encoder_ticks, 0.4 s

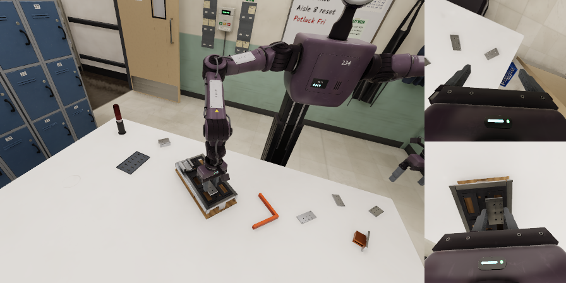R joints 73 65 -97 77 -67 -2 -116, 469 -452 117, -1 -1 -100, 61 -79 0, 36. L joints -45 114 22 116 -60 4 131, 387 360 208, 0 0 -100, 0 100 0, 110. Torso joints 817. Base. Camera 993 -454 753, -79 -1 -61, -8 99 9
2884,2793,948,2926,1282,2024,732,36,1535,3343,2297,3372,1368,2094,3538,110,817,0,0,2048

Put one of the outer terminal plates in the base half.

2869,2778,944,2905,1299,2026,727,26,1534,3343,2297,3371,1368,2094,3538,110,817,0,0,2048
